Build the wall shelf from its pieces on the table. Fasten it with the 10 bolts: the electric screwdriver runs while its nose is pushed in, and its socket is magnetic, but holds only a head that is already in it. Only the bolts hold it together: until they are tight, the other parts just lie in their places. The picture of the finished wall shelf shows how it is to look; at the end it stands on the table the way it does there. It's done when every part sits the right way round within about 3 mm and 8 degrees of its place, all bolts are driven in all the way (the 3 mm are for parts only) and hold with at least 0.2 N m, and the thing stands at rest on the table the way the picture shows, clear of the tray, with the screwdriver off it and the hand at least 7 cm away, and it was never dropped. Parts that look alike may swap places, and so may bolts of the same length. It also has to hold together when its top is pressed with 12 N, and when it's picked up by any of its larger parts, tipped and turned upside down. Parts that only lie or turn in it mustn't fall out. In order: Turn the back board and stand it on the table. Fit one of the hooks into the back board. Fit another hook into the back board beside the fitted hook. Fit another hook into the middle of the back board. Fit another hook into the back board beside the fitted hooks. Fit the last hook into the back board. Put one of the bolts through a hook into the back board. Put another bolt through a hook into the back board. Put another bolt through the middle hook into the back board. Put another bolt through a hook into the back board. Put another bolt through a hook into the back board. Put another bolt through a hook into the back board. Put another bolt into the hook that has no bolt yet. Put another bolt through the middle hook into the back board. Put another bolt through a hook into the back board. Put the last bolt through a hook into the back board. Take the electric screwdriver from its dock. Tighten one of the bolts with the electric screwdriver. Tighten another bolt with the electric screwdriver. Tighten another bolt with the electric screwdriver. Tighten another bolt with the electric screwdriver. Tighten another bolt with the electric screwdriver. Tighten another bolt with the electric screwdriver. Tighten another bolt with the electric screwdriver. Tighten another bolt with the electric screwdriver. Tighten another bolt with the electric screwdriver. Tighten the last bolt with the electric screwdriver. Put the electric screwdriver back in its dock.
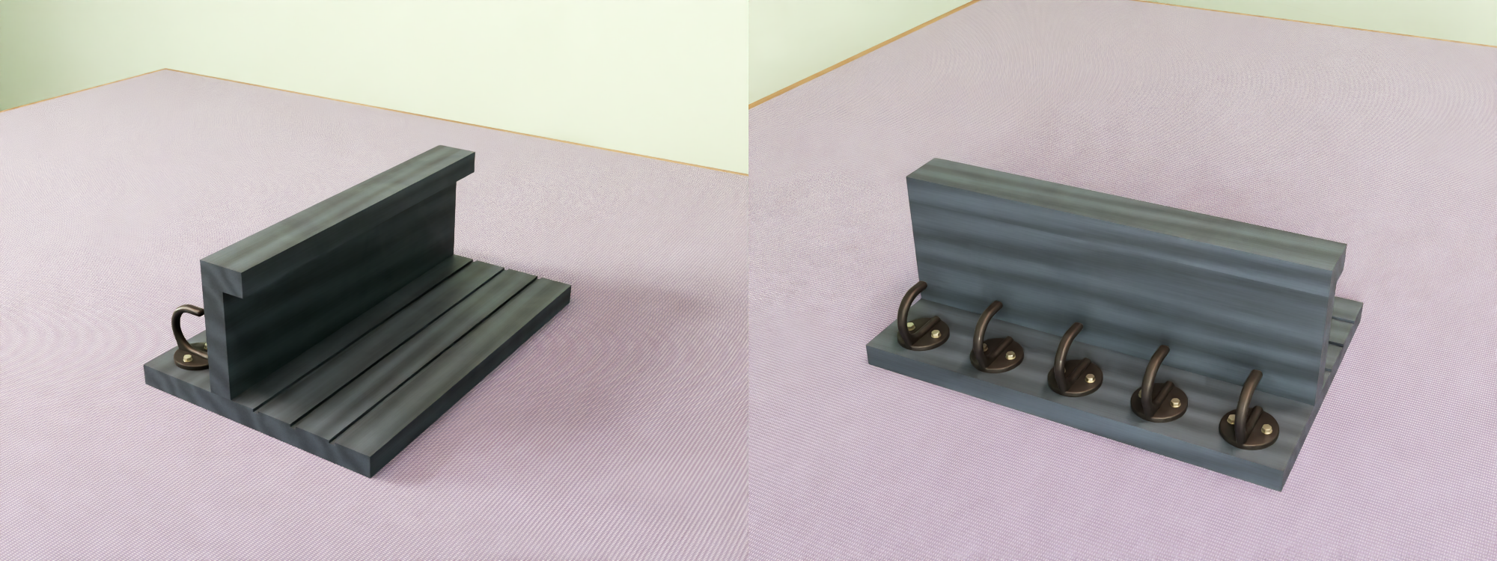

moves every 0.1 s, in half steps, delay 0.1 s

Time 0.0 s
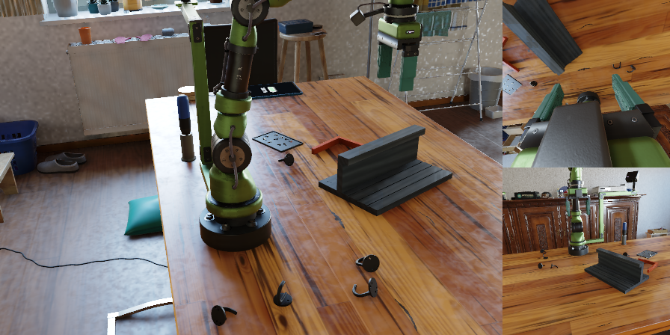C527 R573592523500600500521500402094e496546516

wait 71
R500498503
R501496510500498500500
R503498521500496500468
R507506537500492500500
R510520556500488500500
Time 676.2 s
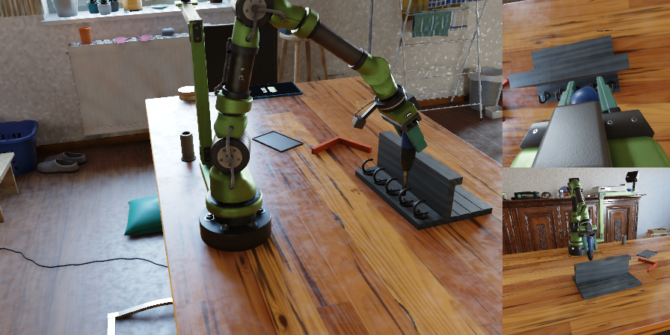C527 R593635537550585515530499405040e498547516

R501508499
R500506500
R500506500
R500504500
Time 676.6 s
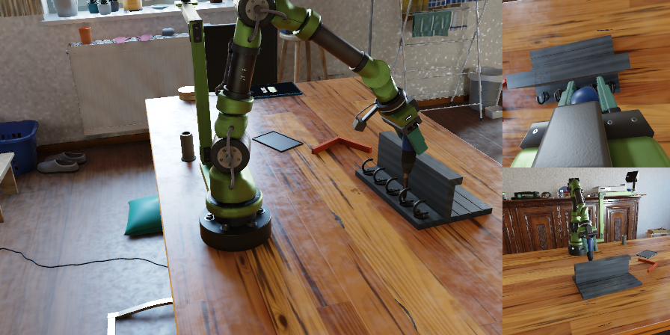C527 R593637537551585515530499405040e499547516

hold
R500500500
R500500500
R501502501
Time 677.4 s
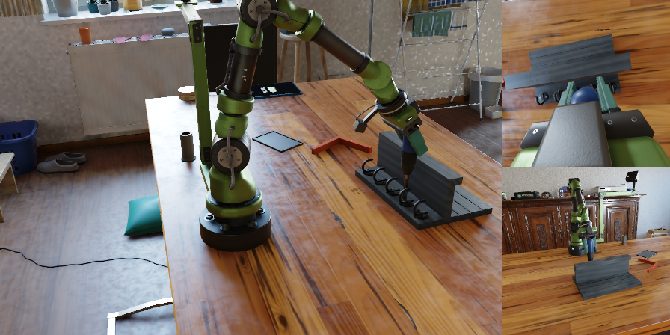C527 R594638537550585515530499405040e500547516

hold
hold
hold
R500508500
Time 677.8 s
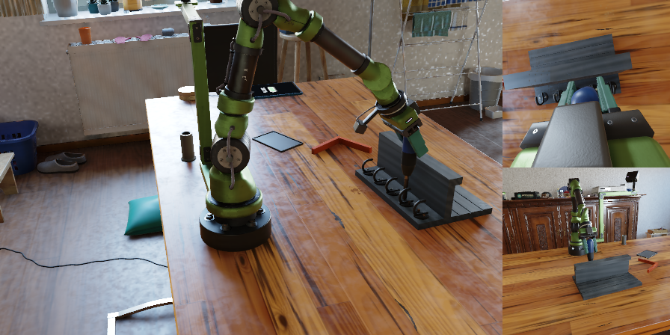C527 R594638537550585515530499405040e500547516

hold
hold
hold
R500508500
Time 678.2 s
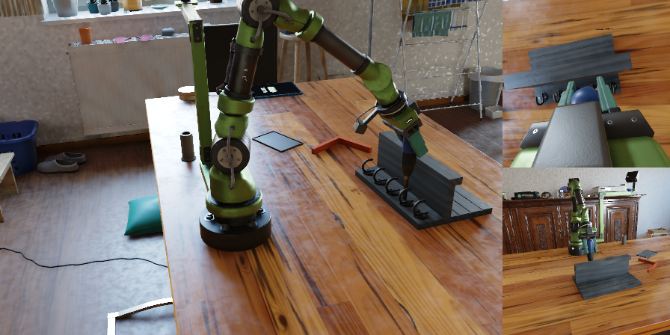C527 R594638537550585515530499405040e501547516

hold
hold
hold
hold
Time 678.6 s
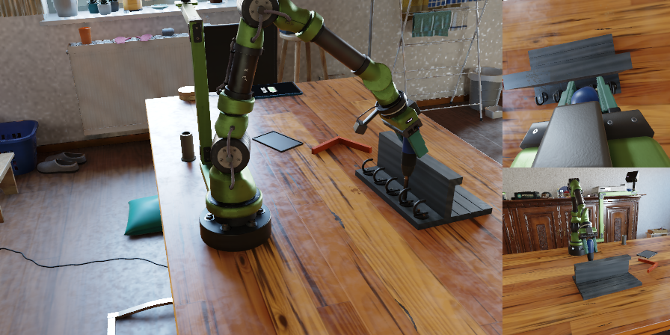C527 R594639537550585515530499405040e501547516

hold
hold
R500508500
hold
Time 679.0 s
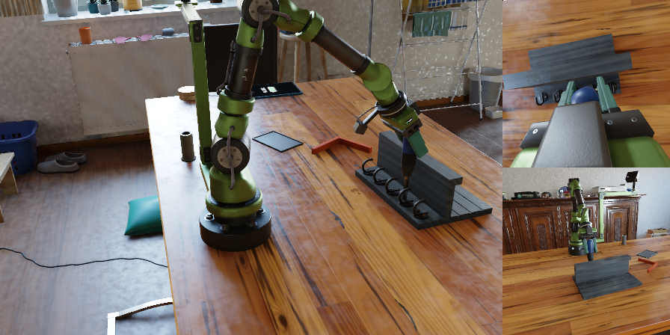C527 R594639537550585515530499405040e501547516

hold
R500508500
hold
R499508501
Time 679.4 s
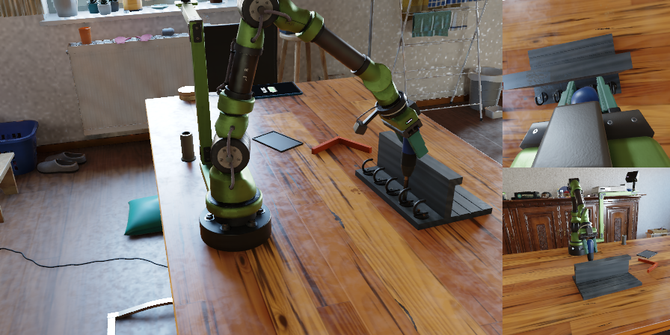C527 R594639537550585515530499405040e501547516

R500508500
hold
R500508500
hold
